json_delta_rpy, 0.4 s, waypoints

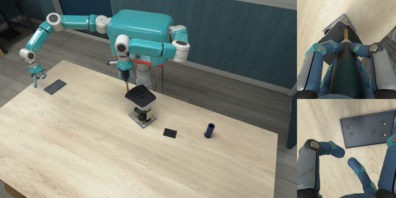R 424 -645 123, 0 0 -100, -33 94 0, 12, tips 0 -13 111, 92 0 112, 0 12 111, -96 0 109. L 447 60 343, -1 -2 -100, -34 -94 3, 22, tips 0 17 123, 17 0 122, 0 -19 123, -19 0 123. Base. Camera 1210 449 1079, -64 -22 -74, -31 95 -1

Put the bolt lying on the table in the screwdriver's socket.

{"right": {"position": {"x": -0.1, "y": 0.1, "z": 0.0}, "thumb": {"thumb_x": 0.0, "thumb_y": -0.1, "thumb_z": 0.0}, "index": {"index_x": 3.2, "index_y": 0.0, "index_z": -3.1}, "middle": {"middle_x": 0.0, "middle_y": -0.7, "middle_z": 0.0}, "ring": {"ring_x": 0.0, "ring_y": 0.0, "ring_z": 0.2}}, "left": {"position": {"x": -0.3, "y": 0.9, "z": 2.6}, "rotation": {"roll": 0.2, "pitch": 0.0, "yaw": 0.0}, "grip": 0.06, "thumb": {"thumb_x": -1.0, "thumb_y": -24.0, "thumb_z": -15.0}, "index": {"index_x": -28.0, "index_y": 1.0, "index_z": -19.0}, "middle": {"middle_x": -6.0, "middle_y": 33.0, "middle_z": -23.0}, "ring": {"ring_x": 33.0, "ring_y": 1.0, "ring_z": -24.0}}, "base": {"forward": 0.1, "left": 0.0, "turn_left": 0.0}}
